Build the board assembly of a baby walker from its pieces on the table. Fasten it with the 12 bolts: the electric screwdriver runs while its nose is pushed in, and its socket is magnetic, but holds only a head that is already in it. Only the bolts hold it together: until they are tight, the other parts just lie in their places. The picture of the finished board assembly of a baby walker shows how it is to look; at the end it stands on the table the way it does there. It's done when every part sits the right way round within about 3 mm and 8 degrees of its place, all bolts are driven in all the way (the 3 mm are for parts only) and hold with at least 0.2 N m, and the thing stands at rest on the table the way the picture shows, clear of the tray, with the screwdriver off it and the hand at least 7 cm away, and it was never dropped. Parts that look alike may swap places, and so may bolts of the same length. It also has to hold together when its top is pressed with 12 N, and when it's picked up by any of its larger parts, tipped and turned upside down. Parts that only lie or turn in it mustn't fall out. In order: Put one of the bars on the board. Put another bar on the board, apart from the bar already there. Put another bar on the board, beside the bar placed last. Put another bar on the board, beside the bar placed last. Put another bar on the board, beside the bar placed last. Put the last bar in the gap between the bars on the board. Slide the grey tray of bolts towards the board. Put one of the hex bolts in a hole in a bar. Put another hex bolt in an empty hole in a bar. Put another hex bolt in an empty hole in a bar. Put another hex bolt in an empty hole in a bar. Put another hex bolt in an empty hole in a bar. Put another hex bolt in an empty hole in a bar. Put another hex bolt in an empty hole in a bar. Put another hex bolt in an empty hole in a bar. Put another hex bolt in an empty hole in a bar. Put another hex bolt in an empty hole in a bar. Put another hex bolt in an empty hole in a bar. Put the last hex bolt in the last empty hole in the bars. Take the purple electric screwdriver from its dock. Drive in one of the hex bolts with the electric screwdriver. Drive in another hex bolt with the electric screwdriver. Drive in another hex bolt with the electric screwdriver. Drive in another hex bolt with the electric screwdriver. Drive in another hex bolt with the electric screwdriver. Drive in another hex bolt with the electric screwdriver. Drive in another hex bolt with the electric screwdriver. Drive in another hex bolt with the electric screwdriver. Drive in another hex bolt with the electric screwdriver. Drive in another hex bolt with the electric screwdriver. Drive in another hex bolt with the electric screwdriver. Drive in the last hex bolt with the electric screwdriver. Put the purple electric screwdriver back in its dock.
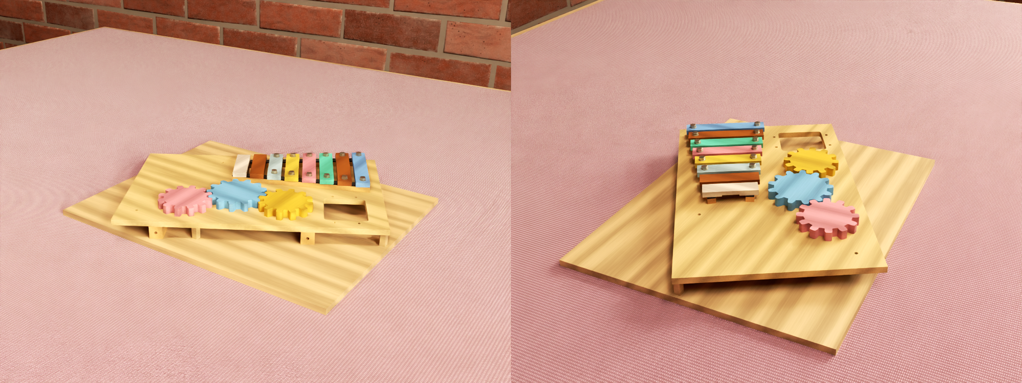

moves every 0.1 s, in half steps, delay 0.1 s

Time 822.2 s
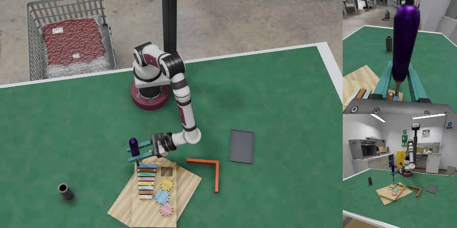C560 R455839404408536485484500599030

R500504500
hold
hold
R500504500
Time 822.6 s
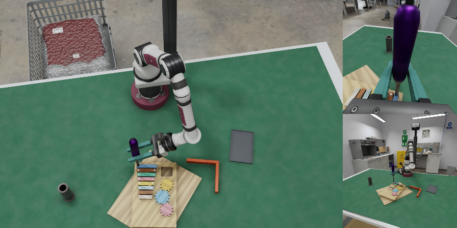C560 R455839404408536485484500599030

hold
hold
R500504500
hold
